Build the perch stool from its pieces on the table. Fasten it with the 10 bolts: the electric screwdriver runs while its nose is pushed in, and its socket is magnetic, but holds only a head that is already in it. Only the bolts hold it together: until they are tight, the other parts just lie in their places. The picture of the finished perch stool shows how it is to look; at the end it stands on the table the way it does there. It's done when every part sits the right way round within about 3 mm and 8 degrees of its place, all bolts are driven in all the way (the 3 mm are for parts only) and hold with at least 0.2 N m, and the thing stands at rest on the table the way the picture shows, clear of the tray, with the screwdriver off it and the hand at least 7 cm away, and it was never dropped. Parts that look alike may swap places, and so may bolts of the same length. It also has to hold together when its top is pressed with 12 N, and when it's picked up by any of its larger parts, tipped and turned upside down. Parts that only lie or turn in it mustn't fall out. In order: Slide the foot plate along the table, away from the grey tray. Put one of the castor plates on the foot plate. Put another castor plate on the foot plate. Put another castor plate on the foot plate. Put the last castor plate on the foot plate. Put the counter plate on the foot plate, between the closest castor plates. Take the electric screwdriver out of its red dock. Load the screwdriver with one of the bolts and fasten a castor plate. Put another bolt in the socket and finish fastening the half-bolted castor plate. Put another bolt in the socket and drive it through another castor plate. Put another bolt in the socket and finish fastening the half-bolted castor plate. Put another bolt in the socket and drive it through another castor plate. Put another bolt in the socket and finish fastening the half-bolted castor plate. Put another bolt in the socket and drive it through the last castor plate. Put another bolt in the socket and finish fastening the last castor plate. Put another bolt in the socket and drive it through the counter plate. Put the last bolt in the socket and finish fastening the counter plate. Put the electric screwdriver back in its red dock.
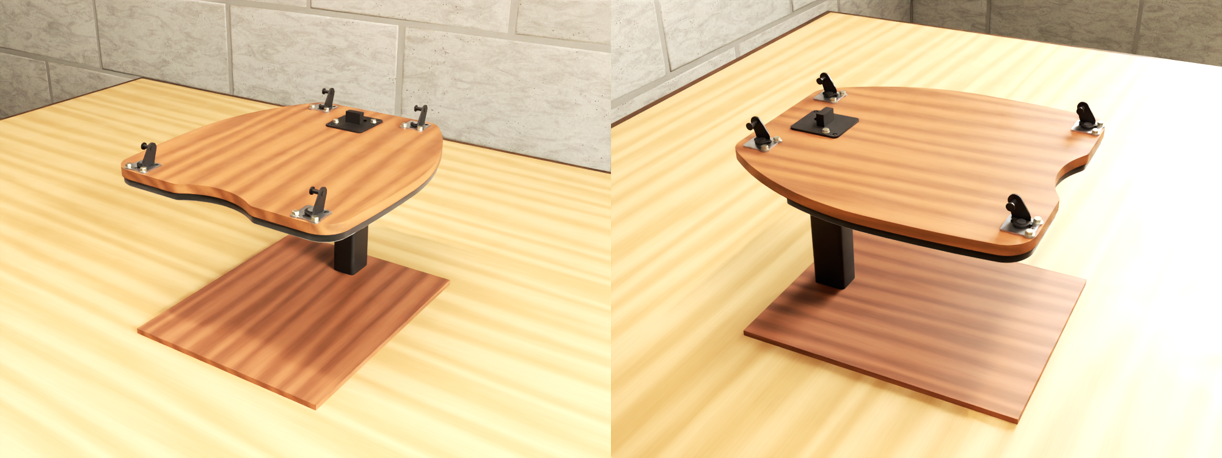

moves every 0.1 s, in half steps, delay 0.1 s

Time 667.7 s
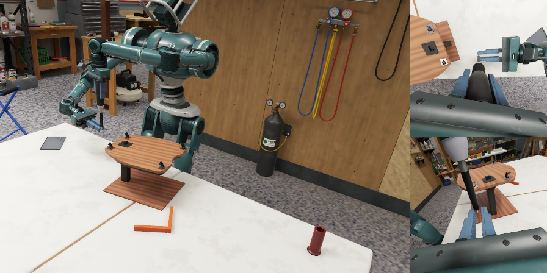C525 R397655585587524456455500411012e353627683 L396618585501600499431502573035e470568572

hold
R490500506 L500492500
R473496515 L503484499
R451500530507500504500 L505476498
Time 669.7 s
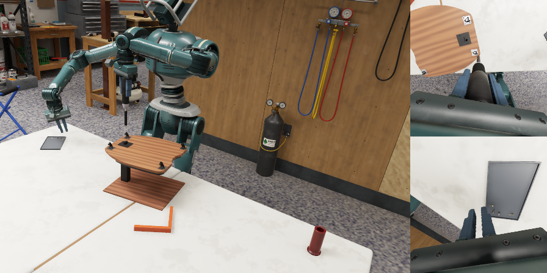C525 R332687636511597523409519463012e339603691 L427609574500600500431501573035e499566561

R444522547517512532500 L520508493
R456518538511508522500 L516506493
R467516530507504516500 L515506494
R481510517504502509500 L509502496
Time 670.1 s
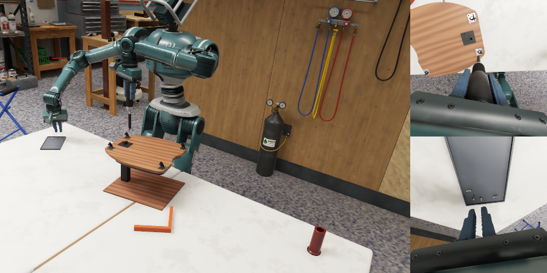C525 R321691645493594533404503472012e339604691 L431612573500600500431501573035e504567561

hold
hold
L500498500
hold
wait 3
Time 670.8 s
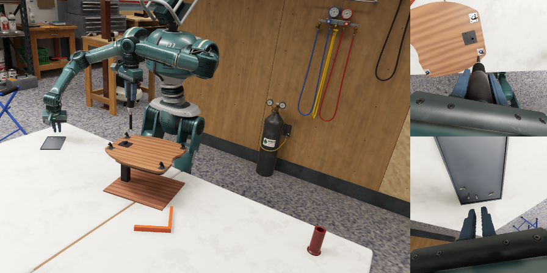C525 R319692646491593535404500473012e339604691 L432612573500600500431501573035e505568561

hold
hold
hold
hold
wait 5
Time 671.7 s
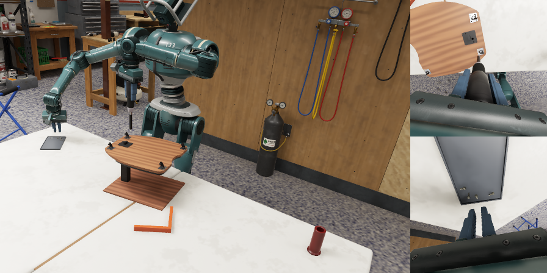C525 R319692646491593535404500473012e339604691 L432612573500600500431501573035e505568561

hold
hold
hold
hold
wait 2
